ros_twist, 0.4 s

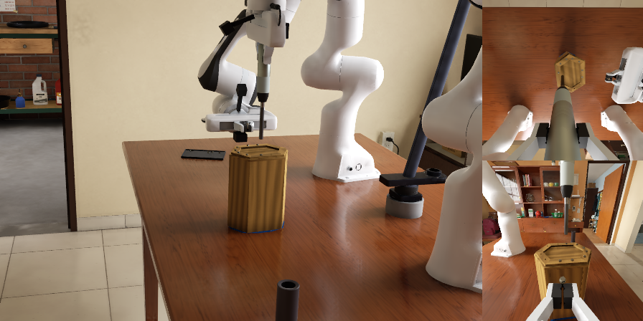R 425 -132 222, 0 100 -1, 100 0 0, 2. L 436 36 436, 1 0 -100, 0 -100 0, 31. Camera 859 1436 626, -25 -92 -29, -97 25 3

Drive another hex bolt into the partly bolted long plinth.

right_twist: {linear: {x: 0.000, y: 0.000, z: 0.000}, angular: {x: 0.00, y: 0.00, z: 0.00}}
right_gripper: {position: 0.004}
left_twist: {linear: {x: -0.013, y: -0.186, z: 0.006}, angular: {x: 0.00, y: 0.00, z: 0.00}}
left_gripper: {position: 0.022}
